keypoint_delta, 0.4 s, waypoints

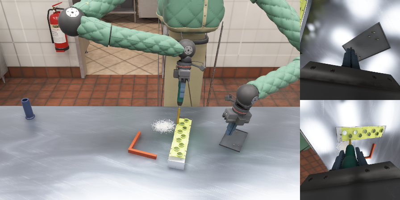R 144 690 1067, -7 95 -30, -1 -30 -95, 34. L 357 814 938, -20 98 0, 96 20 20, 2. Base. Camera 877, 0 56 83, 100 0 0

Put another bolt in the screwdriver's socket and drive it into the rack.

R509509536492481438493497505 L493485498449487508468486494 B500500500
